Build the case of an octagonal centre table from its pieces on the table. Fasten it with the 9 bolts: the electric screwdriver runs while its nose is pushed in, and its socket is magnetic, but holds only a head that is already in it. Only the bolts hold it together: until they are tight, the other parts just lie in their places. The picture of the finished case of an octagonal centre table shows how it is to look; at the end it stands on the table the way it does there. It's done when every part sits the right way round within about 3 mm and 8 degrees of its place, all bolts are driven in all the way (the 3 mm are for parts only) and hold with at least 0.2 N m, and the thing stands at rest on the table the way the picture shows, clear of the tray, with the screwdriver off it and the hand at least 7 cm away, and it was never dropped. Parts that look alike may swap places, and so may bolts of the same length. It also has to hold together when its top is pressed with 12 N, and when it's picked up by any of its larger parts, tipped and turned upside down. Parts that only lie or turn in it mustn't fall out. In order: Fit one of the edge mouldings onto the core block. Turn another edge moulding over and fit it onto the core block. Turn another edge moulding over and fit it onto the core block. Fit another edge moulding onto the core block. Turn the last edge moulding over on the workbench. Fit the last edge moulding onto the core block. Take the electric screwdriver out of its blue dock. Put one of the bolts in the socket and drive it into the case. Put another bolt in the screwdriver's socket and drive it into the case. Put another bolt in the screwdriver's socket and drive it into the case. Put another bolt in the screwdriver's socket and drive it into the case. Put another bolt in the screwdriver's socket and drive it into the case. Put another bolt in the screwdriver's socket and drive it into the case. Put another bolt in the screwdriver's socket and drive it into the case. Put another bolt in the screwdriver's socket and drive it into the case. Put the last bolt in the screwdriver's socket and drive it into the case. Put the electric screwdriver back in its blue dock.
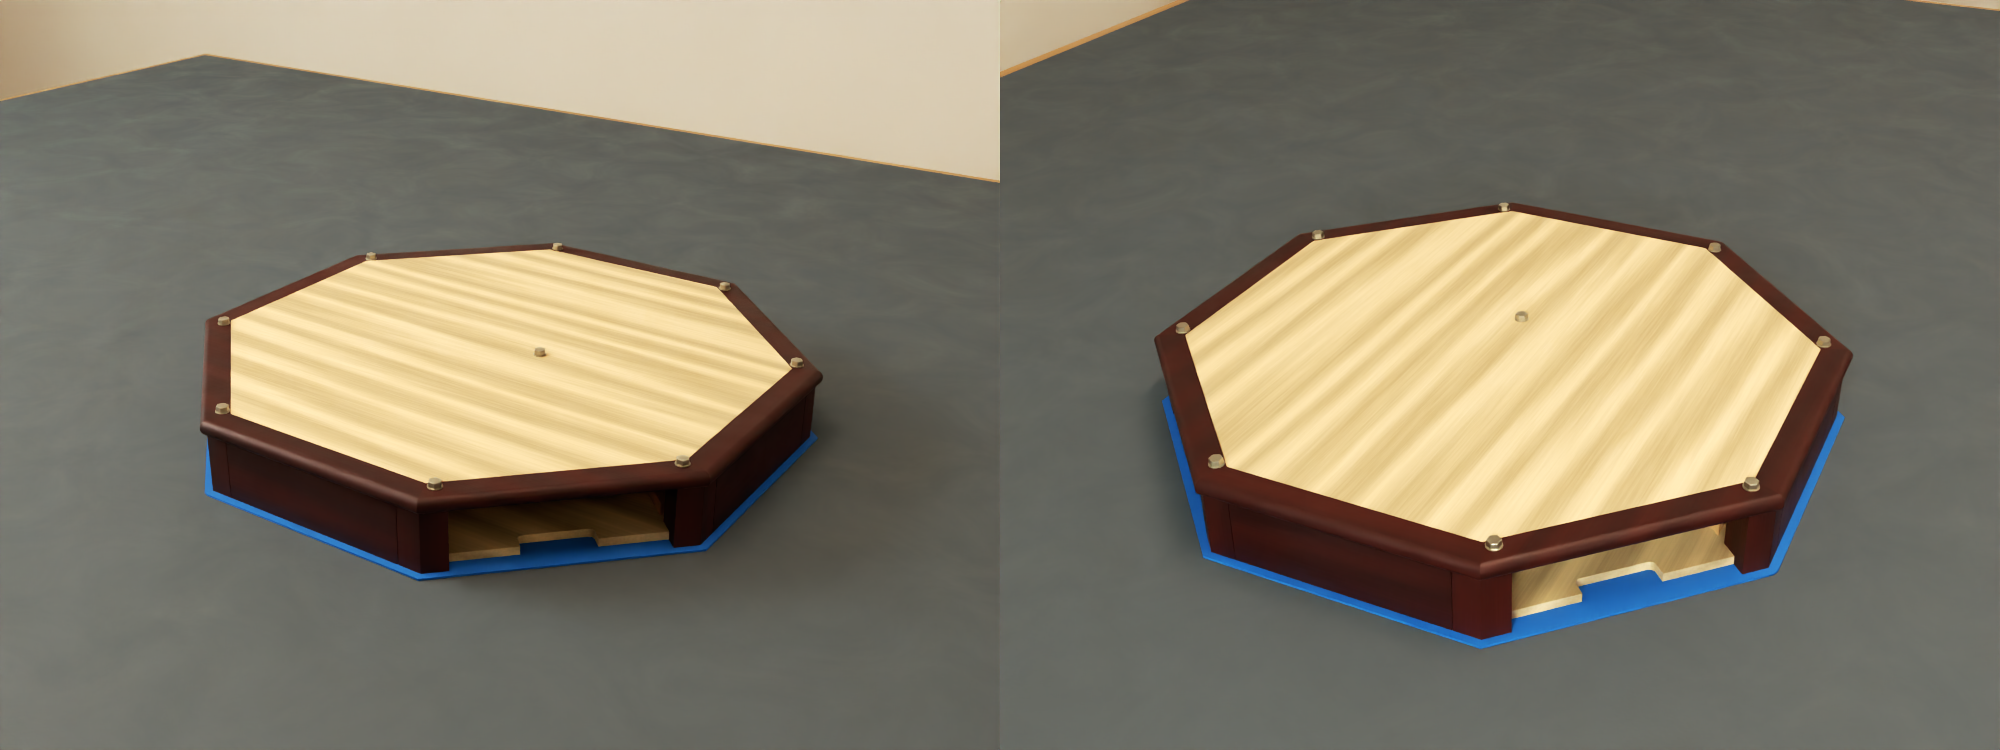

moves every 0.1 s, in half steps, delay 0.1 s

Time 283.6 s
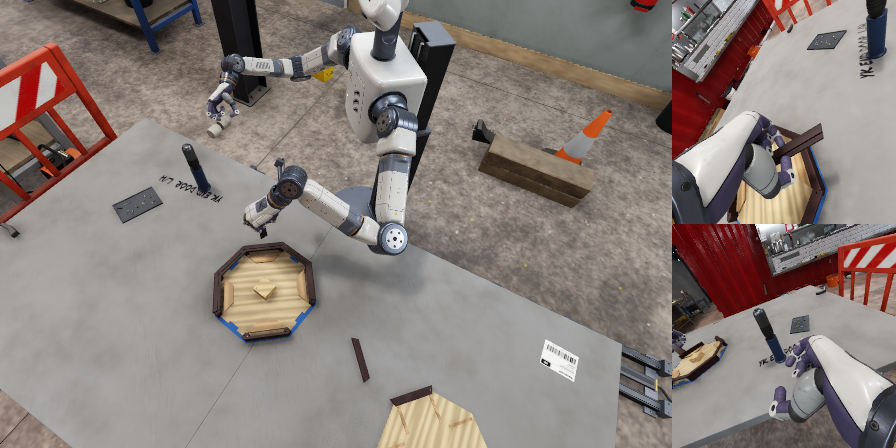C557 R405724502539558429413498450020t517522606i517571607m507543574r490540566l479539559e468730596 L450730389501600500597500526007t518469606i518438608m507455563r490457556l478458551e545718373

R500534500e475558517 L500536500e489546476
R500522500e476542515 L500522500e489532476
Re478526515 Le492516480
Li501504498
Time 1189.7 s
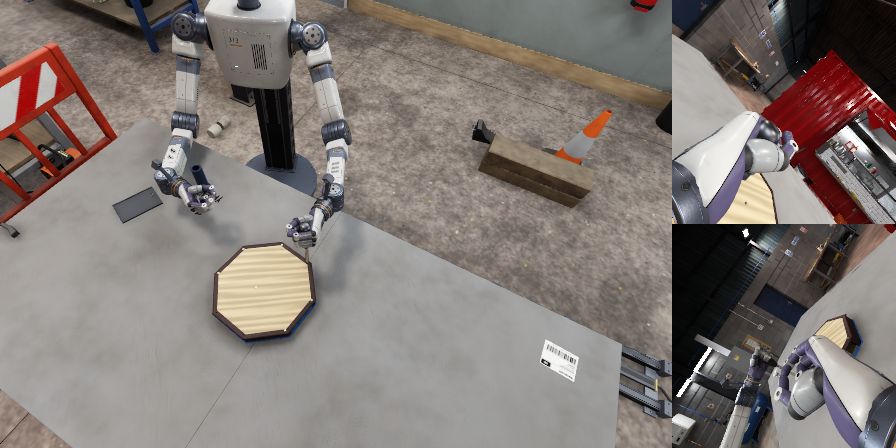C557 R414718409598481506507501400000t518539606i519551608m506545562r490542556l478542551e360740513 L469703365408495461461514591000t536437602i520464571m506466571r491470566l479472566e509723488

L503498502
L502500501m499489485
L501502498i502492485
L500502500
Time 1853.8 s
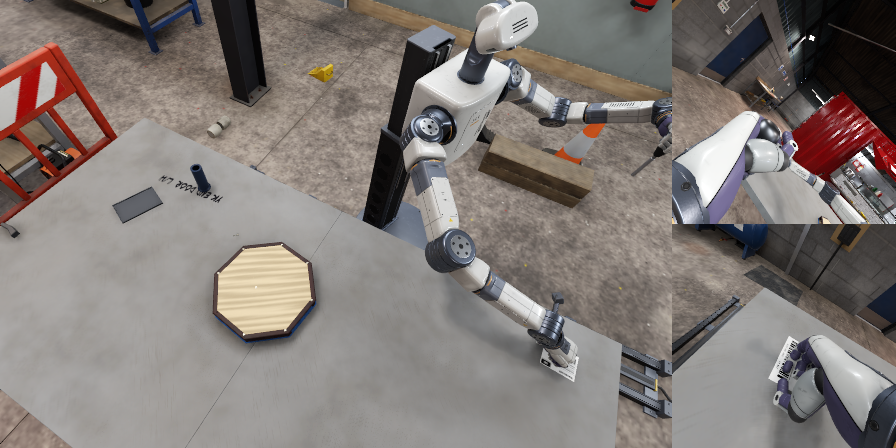C557 R672764308507598516587502450003t517534606i518560608m507543575r490540566l478540559e579692350 L741661429410494457457515589000t536437603i520464570m506466570r491470566l479471565e722713519

hold
hold
hold
hold
hold
hold
hold
hold
Li502492487
hold
hold
hold
hold
hold
Li501492487
hold
hold
hold
hold
hold
hold
hold
hold
hold
hold
hold
Li500492487
hold
hold
hold
hold
hold
hold
Li501492487
Lm500488488
hold
hold
hold
hold
hold
hold
Lr498489488
hold
hold
hold
hold
hold
hold
Li502492487
hold
Lr499489488
Lm499488488
hold
hold
hold
Li501492487
hold
hold
hold
Lm500488488
hold
hold
hold
hold
hold
hold
hold
Li500492487
hold
hold
hold
hold
Lr499489488
hold
Li501492486
hold
hold
Lm500488488
hold
hold
hold
hold
hold
hold
hold
hold
hold
Li502492487
hold
hold
hold
hold
Li501492487
hold
hold
hold
hold
hold
hold
hold
hold
hold
hold
hold
hold
hold
Li500492487
hold
hold
hold
hold
hold
Li501492487
hold
hold
hold
hold
hold
hold
hold
hold
hold
hold
hold
hold
hold
hold
hold
hold
hold
Li502492487
hold
hold
hold
hold
Li501492487
hold
hold
hold
hold
hold
hold
hold
hold
hold
hold
hold
hold
Li500492487
hold
hold
hold
hold
hold
hold
Li501492487
hold
hold
hold
hold
hold
hold
hold
hold
hold
hold
hold
hold
hold
hold
Li502492487
hold
hold
Lr498489488
hold
hold
Li501492487
hold
hold
hold
hold
hold
Lr499489488
hold
hold
hold
hold
hold
Li500492487
hold
hold
hold
hold
hold
hold
Li501492487
hold
hold
hold
hold
hold
hold
hold
hold
hold
hold
hold
hold
hold
hold
Li502492487
hold
Lr499489489
hold
hold
hold
Li501492487r499489488
hold
hold
hold
hold
hold
hold
hold
hold
hold
hold
Li500492487
hold
hold
hold
hold
hold
hold
hold
Li501492486
hold
hold
hold
hold
hold
hold
hold
hold
hold
hold
hold
hold
hold
hold
hold
Li502492487r498490488
hold
hold
hold
Li501492487m499488488
hold
hold
Lr499489488
hold
hold
hold
hold
hold
Lm500488488
hold
hold
hold
hold
Lr499489488
hold
hold
Li500492487
hold
hold
hold
hold
Li501492487m500488488
hold
hold
hold
hold
hold
hold
hold
hold
hold
hold
hold
hold
hold
hold
hold
hold
hold
Li502492487
hold
hold
hold
hold
Li501492487
hold
hold
hold
hold
hold
hold
hold
hold
hold
hold
hold
Li500492487
hold
hold
hold
hold
hold
Li501492487
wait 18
Li502492487
hold
hold
hold
hold
Li501492487
hold
hold
hold
hold
hold
hold
hold
hold
hold
hold
hold
Li500492487
hold
hold
hold
hold
hold
hold
Li501492487r499489489
hold
hold
hold
hold
hold
hold
hold
hold
hold
hold
Lr498489488
hold
hold
hold
hold
Lr499489488
hold
Li502492487
hold
hold
hold
hold
hold
Li501492487
hold
hold
hold
hold
hold
hold
hold
hold
hold
hold
Li500492487
hold
hold
hold
hold
hold
Lr499489488
hold
Li501492487
hold
hold
hold
hold
hold
hold
hold
hold
hold
hold
hold
hold
hold
hold
Li502492487
hold
hold
hold
hold
hold
Li501492487
hold
hold
hold
hold
hold
hold
hold
hold
Li500492487
Lr499490487
hold
hold
hold
hold
Lr499489488
hold
Li501492487
hold
hold
hold
hold
hold
hold
hold
hold
hold
hold
hold
Lr499489489
hold
hold
hold
hold
Li502492487
hold
hold
hold
hold
Lr498489488
Li501492487
hold
hold
hold
hold
hold
hold
Lr499489488
hold
Li500492487
hold
hold
hold
hold
hold
hold
hold
Li501492486
hold
hold
hold
hold
hold
hold
hold
Li501492487
hold
hold
hold
hold
hold
hold
hold
hold
hold
hold
hold
hold
hold
hold
Lr499489488
hold
hold
hold
hold
hold
hold
hold
hold
hold
hold
Li502492487
hold
hold
hold
hold
Li501492487
hold
hold
Ll500488482
hold
hold
hold
hold
Ll499488482
hold
hold
Li500492487
hold
hold
hold
hold
hold
hold
hold
Li501492487
hold
hold
hold
hold
hold
Ll498489482
hold
hold
hold
hold
Ll500488482
hold
hold
hold
hold
hold
hold
hold
hold
hold
hold
hold
hold
Li502492487
hold
hold
hold
hold
Li501492487
hold
hold
hold
hold
hold
hold
hold
hold
hold
Li500492487
Lr498490487
hold
hold
hold
Lr499489488
hold
Li501492487
hold
hold
hold
hold
Ll499488483
hold
hold
hold
hold
hold
hold
hold
Lr499489489
hold
Lm500489488
hold
Ll500488482
Li502492487
hold
hold
hold
hold
Li501492487l499489482
hold
hold
Lr499489488
hold
hold
hold
hold
hold
hold
Li500492487
hold
hold
hold
hold
hold
hold
hold
Li501492487
hold
hold
hold
hold
hold
hold
Lr498490488
hold
hold
hold
hold
hold
Lr499489488
hold
hold
hold
hold
hold
hold
hold
Li502492487
hold
hold
Lr499489488
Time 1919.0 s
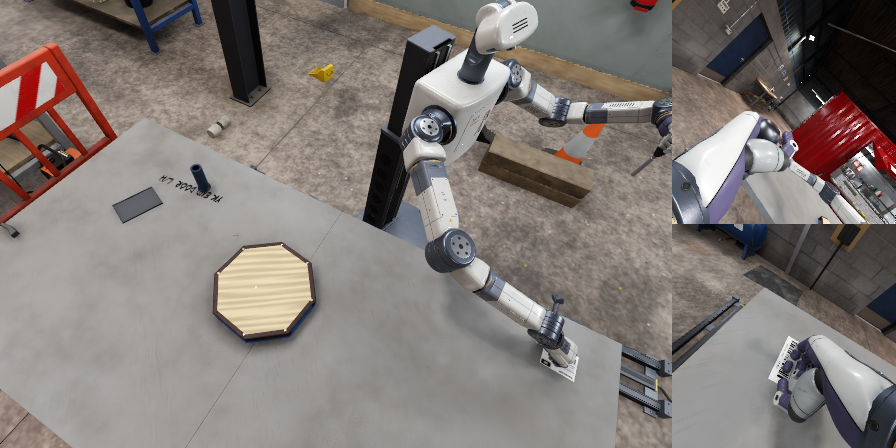C557 R672764308507598516587502450003t517534606i518560608m507543575r490540566l478540559e579692350 L741661429410494457457515589000t536437603i520464570m506466570r491470566l478471564e722713519

hold
Li501492487
hold
hold
hold
hold
hold
Ll499489481
hold
hold
hold
hold
Li500492487
hold
Lm499488488l500488482
hold
hold
hold
hold
hold
Li501492487
hold
hold
Lm500488488
hold
hold
hold
hold
Ll499488483
hold
hold
hold
hold
hold
hold
hold
hold
hold
hold
Lm500488488
hold
hold
hold
hold
hold
hold
Li502492487
hold
hold
hold
hold
Li501492487
hold
Ll499488484
hold
hold
hold
hold
hold
hold
Li500492486
hold
hold
hold
hold
Ll498489483
hold
hold
Li501492487
hold
Ll500488483
hold
hold
hold
hold
hold
hold
hold
hold
hold
hold
hold
hold
hold
hold
hold
hold
Li502492487
hold
hold
hold
hold
hold
Li501492487
hold
hold
hold
hold
hold
hold
hold
Li500492486
hold
hold
hold
hold
hold
hold
Li501492487
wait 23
Li502492486l499489482
hold
hold
hold
hold
Li501492487r498489489
hold
hold
hold
hold
hold
Ll500488483
Lr499489488
hold
hold
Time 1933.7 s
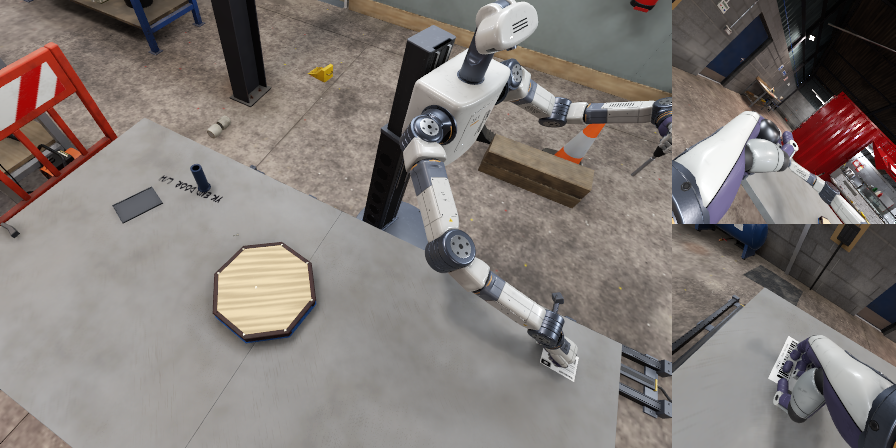C557 R672764308507598516587502450003t517534606i518560608m507543575r490540566l478540559e579692350 L741661429410494457457515589000t536437603i520464570m505466570r491470566l479471564e722713519

Li500492487
hold
hold
hold
hold
hold
Ll499488483
hold
hold
Li501492487
hold
hold
hold
hold
hold
Lr499489488
hold
Ll499488484
hold
hold
hold
hold
hold
hold
hold
Lm500489488
hold
hold
hold
hold
hold
hold
hold
Li502492486
hold
hold
hold
hold
Ll499489483
Li501492487
hold
hold
hold
hold
hold
hold
hold
Li500492486
hold
hold
hold
hold
hold
Lm499489488
hold
Li501492487
hold
hold
hold
hold
Lm500489488
Ll500488483
hold
hold
hold
hold
hold
hold
hold
hold
hold
Lm500489488l499489483
hold
hold
hold
hold
hold
Li502492487
hold
hold
hold
hold
hold
Li501492487
hold
hold
hold
hold
hold
hold
hold
Li500492486
hold
hold
hold
hold
hold
hold
hold
Li501492487
hold
hold
Lr498490488
hold
hold
hold
hold
hold
hold
hold
Lr499489488
hold
hold
hold
hold
hold
hold
hold
Lr499489488
hold
Ll500488482
hold
Li502492487
hold
hold
Ll499488483
Lm500489488
Li501492487
hold
hold
hold
hold
hold
hold
hold
Li500492487
hold
hold
hold
hold
hold
hold
hold
hold
hold
hold
Li501492486
hold
hold
hold
Ll499488484
hold
hold
hold
hold
hold
hold
Li501492487
hold
hold
hold
hold
hold
hold
Ll498489483
hold
hold
hold
Ll499488483
hold
Ll500488483
hold
hold
hold
hold
hold
hold
hold
hold
hold
hold
hold
hold
hold
hold
hold
hold
hold
hold
hold
Lm499488488
hold
hold
hold
hold
hold
hold
hold
hold
hold
Lm500488488
hold
hold
hold
hold
hold
hold
hold
hold
hold
hold
Lm500489488
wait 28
Lm501488488
hold
hold
hold
Lm500489488
hold
Ll499489483
Lm499489488
hold
hold
hold
hold
hold
hold
hold
hold
hold
hold
hold
hold
hold
hold
hold
hold
hold
hold
Ll500488483
hold
Lm500488488
hold
hold
hold
hold
hold
hold
Li501492486
Ll499489483
hold
hold
hold
hold
hold
hold
hold
hold
hold
hold
hold
hold
hold
hold
hold
hold
hold
hold
hold
hold
hold
hold
hold
Li501492487
hold
hold
hold
hold
hold
hold
hold
hold
hold
hold
hold
hold
hold
hold
hold
Ll500488483
hold
hold
hold
hold
Lr498489489
hold
hold
Ll499489483
Lr499489488
hold
hold
hold
hold
hold
hold
hold
Lm500489488
hold
hold
hold
hold
hold
hold
hold
hold
hold
hold
hold
hold
Lr499489488
hold
hold
hold
hold
hold
hold
hold
hold
hold
hold
hold
hold
hold
hold
hold
hold
hold
hold
hold
hold
hold
hold
hold
hold
hold
hold
hold
Lr499490487
hold
hold
hold
hold
Lr499489488
hold
hold
hold
hold
hold
hold
hold
Lm499489488
hold
hold
hold
hold
hold
hold
hold
Lm500489488
Lr499489489
hold
hold
Ll500488482
hold
hold
hold
hold
hold
Ll499488483
hold
hold
hold
hold
hold
Lr498489488
Lm500489488
hold
hold
hold
hold
hold
hold
hold
Li500492486
hold
Lr499489488
hold
hold
hold
hold
Li501492486
hold
Ll498489483
hold
hold
hold
Ll500488484
hold
hold
hold
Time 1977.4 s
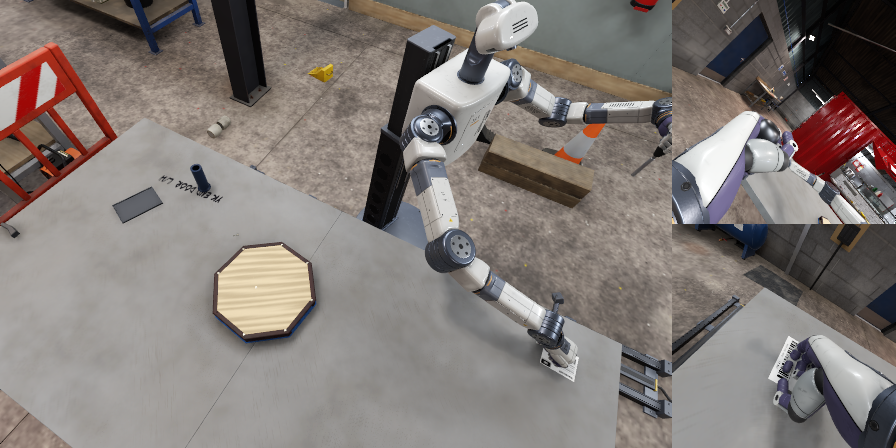C557 R672764308507598516587502450003t517534606i518560608m507543575r490540566l478540559e579692350 L741661429410494457457515589000t536437603i520464570m505466570r491470565l479471564e722713519

hold
hold
hold
Li501492487
hold
hold
hold
hold
hold
hold
hold
Ll499488483
hold
Lr499489488
hold
hold
hold
hold
hold
hold
hold
hold
hold
hold
hold
hold
hold
hold
hold
hold
hold
hold
hold
hold
Li502492487
hold
hold
hold
Li501492487
hold
hold
hold
hold
hold
hold
hold
hold
hold
hold
Li500492487
hold
hold
hold
hold
hold
hold
Li501492487
hold
hold
hold
hold
hold
hold
hold
hold
hold
hold
hold
hold
hold
hold
hold
hold
hold
hold
hold
hold
hold
hold
hold
hold
hold
Lr499490487
Li502492487
Lm500488488
hold
hold
Li501492487
hold
Lr498489488
hold
hold
Lr499489488l500488483
hold
hold
hold
hold
hold
Li500492487l499488483
hold
hold
hold
hold
hold
Lr499489489
Li501492487
hold
hold
hold
hold
hold
hold
hold
hold
hold
Ll498489483
hold
hold
hold
Lm499488488r499489488
Ll500488483
hold
hold
hold
hold
hold
hold
hold
Lm500488488
hold
hold
hold
Lr498490488
hold
hold
hold
hold
hold
Li502492487
Lr499489488
Lm500488488
hold
hold
Li501492487
hold
hold
hold
hold
hold
hold
hold
hold
Lr499489488
Li500492487
hold
hold
hold
hold
hold
hold
hold
Li501492487
hold
hold
hold
hold
hold
hold
hold
hold
hold
hold
hold
hold
hold
hold
hold
hold
hold
hold
hold
hold
hold
hold
hold
hold
hold
hold
Li502492487
hold
hold
hold
Li501492487
hold
hold
hold
hold
hold
hold
hold
hold
hold
hold
Li500492487
hold
hold
hold
hold
hold
hold
hold
Li501492487
hold
hold
hold
Ll499488484
hold
hold
hold
hold
hold
hold
hold
hold
hold
Ll499489483
hold
hold
hold
hold
hold
hold
hold
hold
hold
hold
hold
hold
hold
Lm500489488
Li502492487
hold
hold
Ll500488483
hold
Li501492487
hold
hold
hold
hold
hold
hold
hold
Li500492487
Ll499489483
hold
hold
hold
hold
hold
hold
hold
Li501492487
hold
hold
hold
hold
hold
hold
hold
hold
hold
hold
hold
hold
hold
hold
hold
hold
hold
hold
hold
hold
hold
hold
hold
hold
hold
hold
hold
Li502492486
hold
Lm499489488
hold
hold
Li501492487
Ll500488483
hold
Lr498489488
hold
Lm500489488
hold
hold
hold
Ll499489483
Li500492487
hold
hold
hold
Lr499489489
hold
hold
hold
Lr499489488
Li501492486
hold
Lm500489488
hold
hold
hold
hold
hold
hold
hold
Li501492487
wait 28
Ll500488482
hold
hold
hold
hold
Ll499488483
hold
Lr499490487
hold
hold
hold
Lr499489488
hold
hold
hold
hold
hold
hold
hold
hold
hold
hold
hold
hold
Lr499489489
hold
hold
hold
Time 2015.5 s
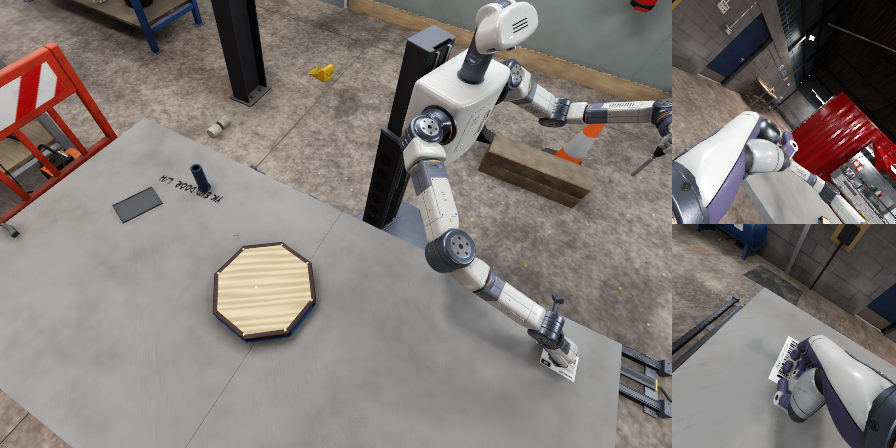C557 R672764308507598516587502450003t517534606i518560608m507543575r490540566l478540559e579692350 L741661429410494457457515589000t536437603i520464570m505466570r491470566l479471564e722713519

hold
hold
hold
hold
Li502492487
hold
hold
Lr498489488l499488484
hold
Li501492487
hold
hold
hold
hold
hold
Lr499489488
hold
Li500492487
hold
hold
hold
hold
Ll498489483
hold
hold
hold
hold
Li501492486l500488483
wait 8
R499488502
R499472502
R500448500
R503430499
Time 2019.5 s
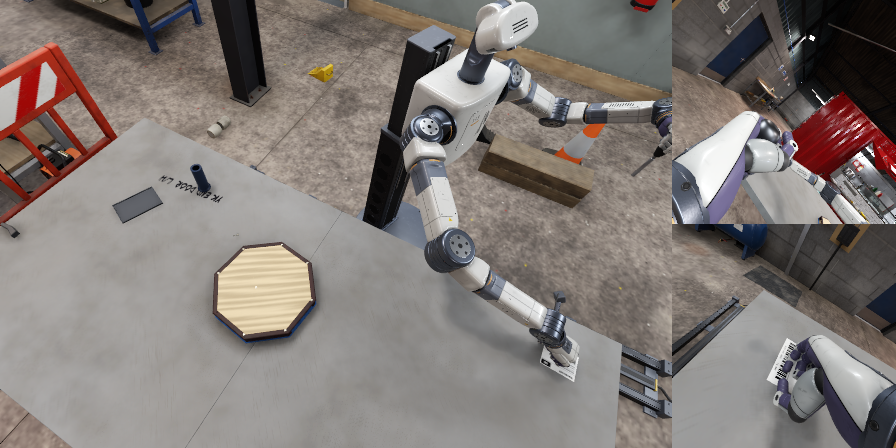C557 R672761308507598516587502450003t517534606i518560608m507543575r490540566l478540559e578690350 L741661429410494457457515589000t536437603i520464570m505466570r491470566l479471564e722713519

R503420499e487454491
R502420501
R499432502
R499450502
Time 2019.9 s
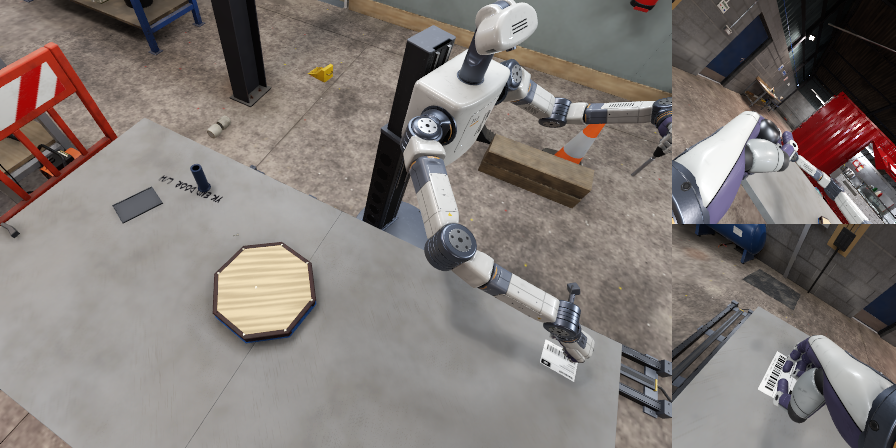C557 R672746308507598516587502450003t517534606i518560608m507543575r490540566l478540559e575682348 L741661429410494457457515589000t536437603i520464570m505466570r491470566l479471564e722713519

R500472500
hold
hold
Li502492487
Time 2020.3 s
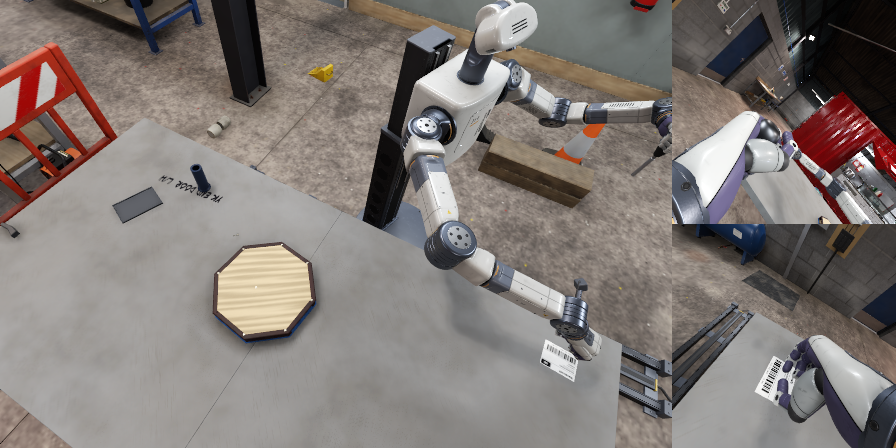C557 R672741308507598516587502450003t517534606i518560608m507543575r490540566l478540559e574679348 L741661429410494457457515589000t536437603i520464570m505466570r491470566l479471564e722713519

hold
Lr499489488
hold
Li501492487
hold
B499500499
B498500494
B495499487
B492497480
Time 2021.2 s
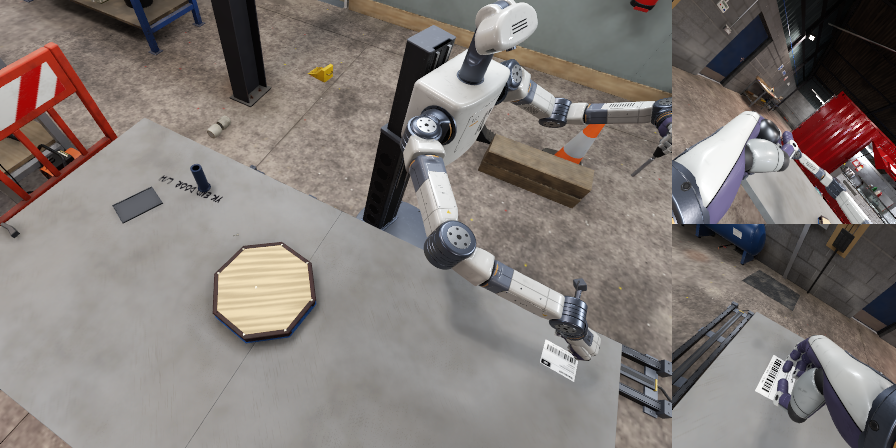C557 R671741308507598516586502450003t517534606i518560608m507543575r490540566l478540559e573680348 L740661428410494458457515589000t536437603i520464570m505466570r491470566l479471564e722713518

B489496473
B487496466
R497498501 Lm500488488 B484494460
B481492453
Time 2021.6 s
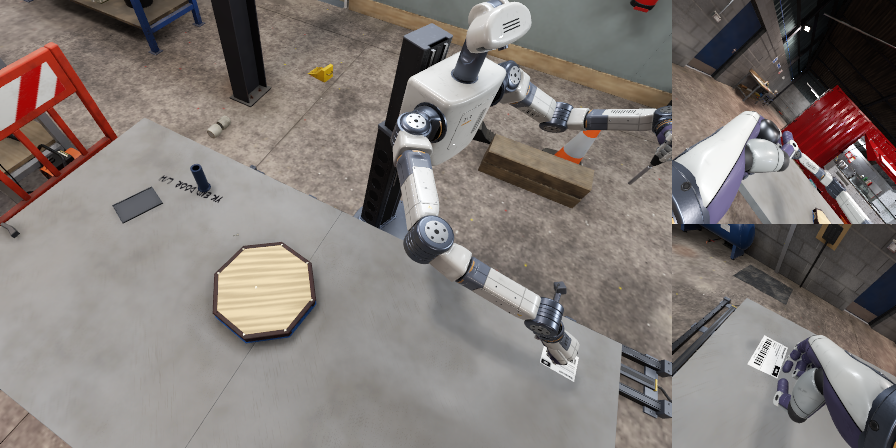C557 R653741305508598515582502443003t517534606i518560608m507543575r490540566l478540559e559679352 L732661419407494465464515592000t536437603i520464570m505466570r491470566l479471564e721713510

B478490447
Li500492487 B476488442
B473486437
B471483431
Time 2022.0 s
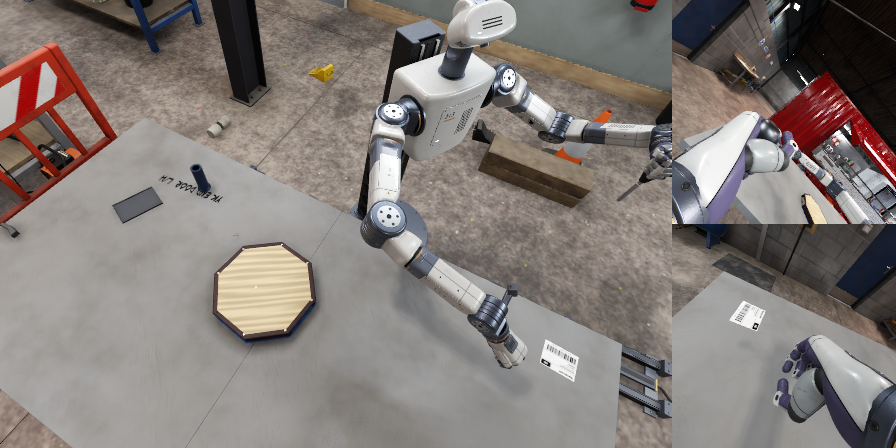C557 R616741302510598514573502431003t517534606i518560608m507543575r490540566l478540559e530679364 L711661403402494480479515597000t536437603i520464570m506466570r491470566l479471564e714713495

B470479427
B469476424
B469474422
B469471419
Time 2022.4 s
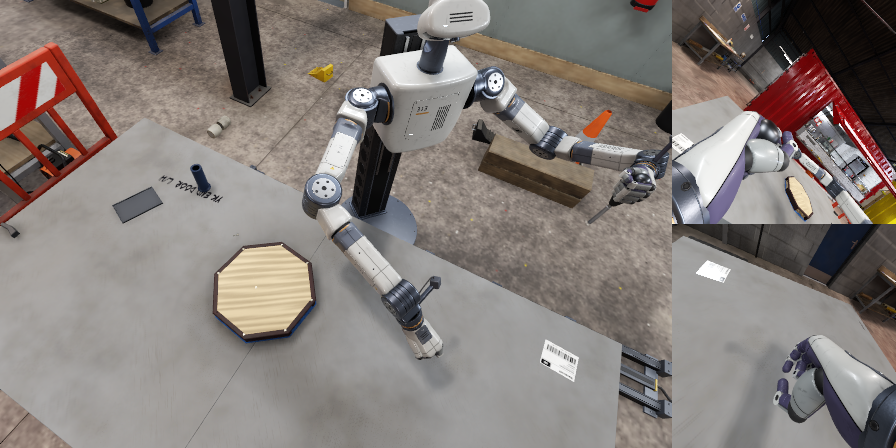C557 R562741307513598511556502417003t517534606i518560608m507543575r490540566l478540559e490679385 L676661385400494501500515599000t536437603i519464570m506466570r491470566l479471564e698713474

B470468417
Li501492487 B471465415
B473463415
B475461413
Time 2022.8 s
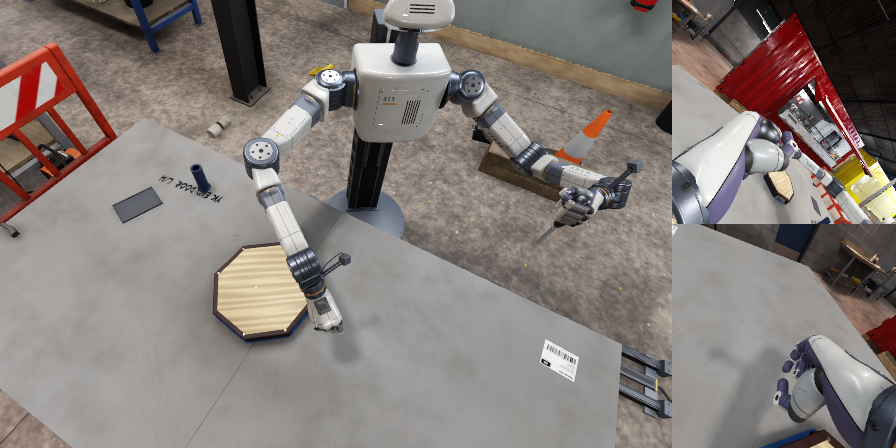C557 R499741323516598508535502406003t517534606i518560608m507543575r490540566l478540559e449679417 L629661371403494525524515596000t536437603i519464570m506466570r491470566l479471564e672713452

B478460414
B481459415
L499498502501498498500 B485460418
B488461421
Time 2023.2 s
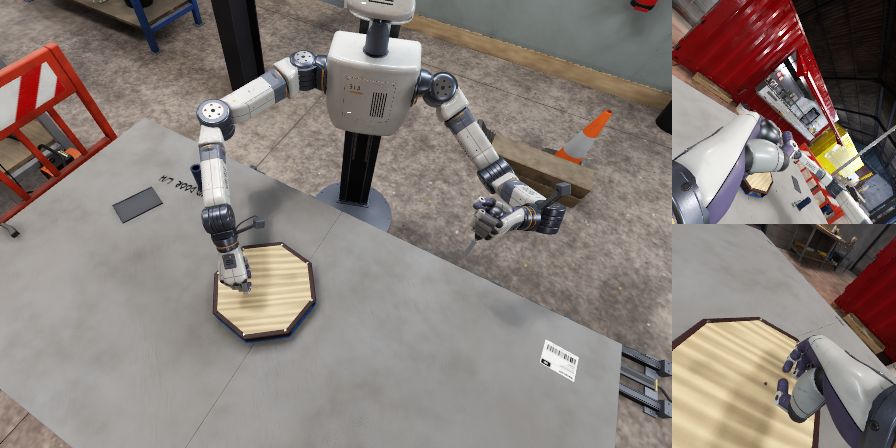C557 R436741353517598503509502400003t517534606i518560608m507543575r490540566l478540559e412679456 L574661366413494549548515586000t536437603i520464570m506466570r491469566l479471564e637713433

B490463424
B493464426
B496466430
B498469435
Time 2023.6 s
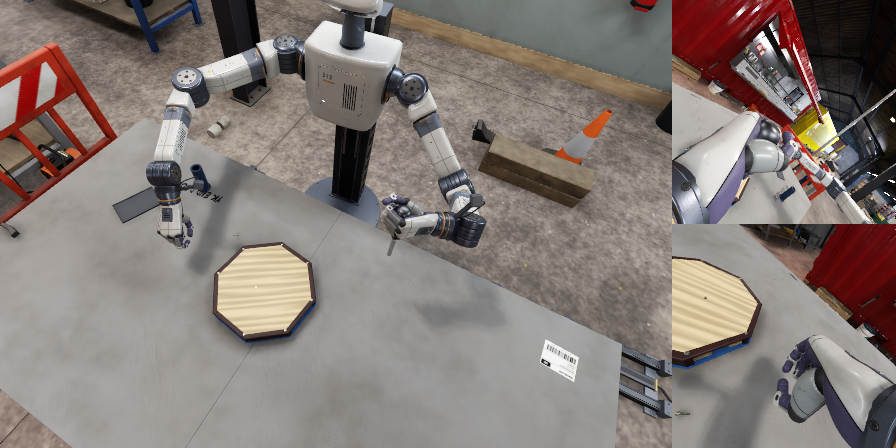C557 R387741388518598499487502401003t517534606i518560608m507543575r490540566l478540559e387680493 L524661369426494567566514574000t536437603i520464570m506466570r491469566l479471564e601713420

B499473440
B500476444
L506498502 B501479451
B502482458
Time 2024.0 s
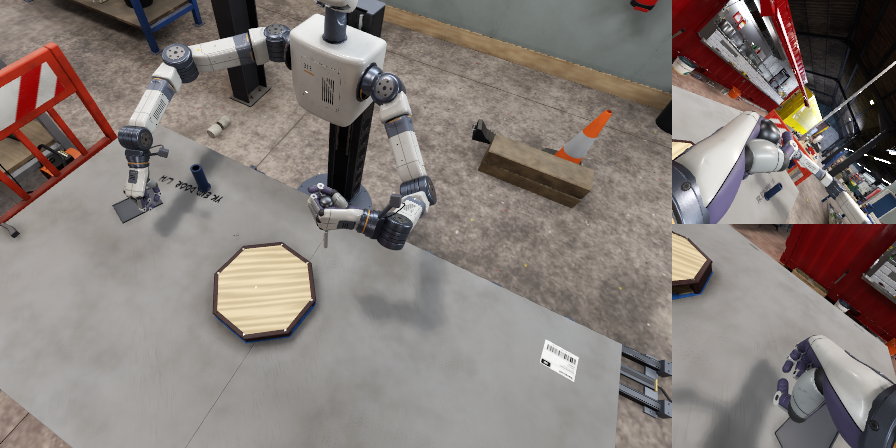C557 R353741420517598496469502405003t517534606i518560608m507543575r490540566l478540559e372680524 L485661377440494580579514560000t536437603i520464570m506466570r491469566l479471564e570713413

B502485464
B502488470
B502491477
B501494485
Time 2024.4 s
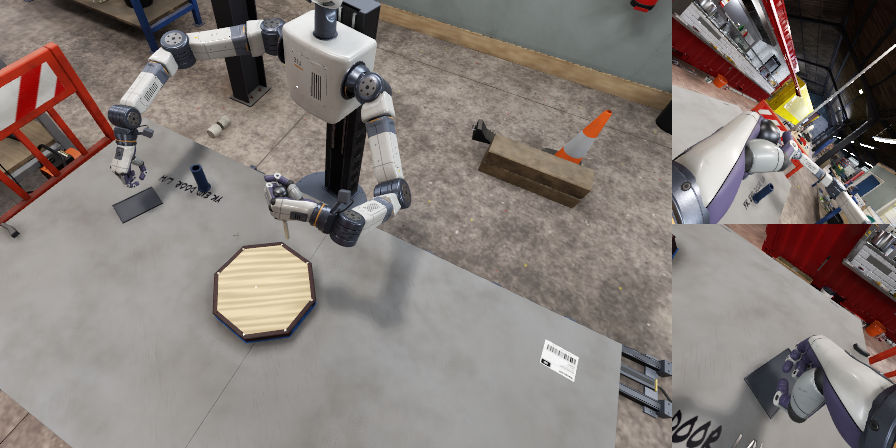C557 R336741442517598494458502409003t517534606i518560608m507543575r490540566l478540559e367680543 L462661384449494586585514551000t536437603i520464570m506466570r491469565l479471564e550713411

Li502492487 B501497492
hold
hold
L503498499497500501500
